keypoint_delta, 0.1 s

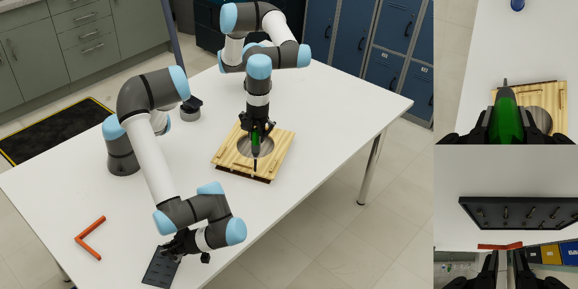R -193 1136 808, -79 57 20, -25 0 -97, 18. L 111 917 1114, 0 100 0, -85 0 52, 30. Camera 1202, -2 65 76, 100 3 0

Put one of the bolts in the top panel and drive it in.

R498506500498500492501500507 L500499500510500494490500507
